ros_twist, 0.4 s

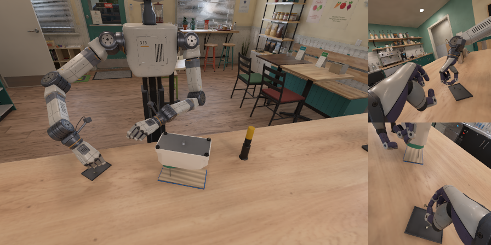R 504 -311 55, -26 19 -95, 77 63 -8, 0, tips 18 40 106, 19 54 107, 7 45 63, -10 43 57, -22 42 51. L 485 -162 150, 13 -69 -71, -65 48 -59, 12, tips 17 -27 106, 17 -66 108, 6 -43 74, -10 -40 66, -21 -39 59. Base. Camera 1192 -97 687, -81 22 -55, 25 97 2

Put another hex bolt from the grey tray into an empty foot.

right_twist: {linear: {x: -0.036, y: 0.189, z: 0.091}, angular: {x: 0.53, y: 0.80, z: -0.40}}
right_gripper: {position: 0.000}
right_thumb: {thumb_x: 0.000, thumb_y: 0.000, thumb_z: 0.000}
right_index: {index_x: 0.000, index_y: 0.000, index_z: 0.000}
right_middle: {middle_x: 0.000, middle_y: 0.000, middle_z: 0.000}
right_ring: {ring_x: 0.000, ring_y: 0.000, ring_z: 0.000}
right_little: {little_x: 0.000, little_y: 0.000, little_z: 0.000}
left_twist: {linear: {x: 0.002, y: -0.010, z: -0.011}, angular: {x: 0.00, y: 0.00, z: 0.00}}
left_gripper: {position: 0.013}
left_thumb: {thumb_x: 0.000, thumb_y: 0.000, thumb_z: 0.000}
left_index: {index_x: 0.000, index_y: 0.000, index_z: 0.000}
left_middle: {middle_x: 0.000, middle_y: 0.000, middle_z: 0.000}
left_ring: {ring_x: 0.000, ring_y: 0.000, ring_z: 0.000}
left_little: {little_x: 0.000, little_y: 0.000, little_z: 0.000}
cmd_vel: {linear: {x: 0.000, y: 0.000}, angular: {z: 0.000}}
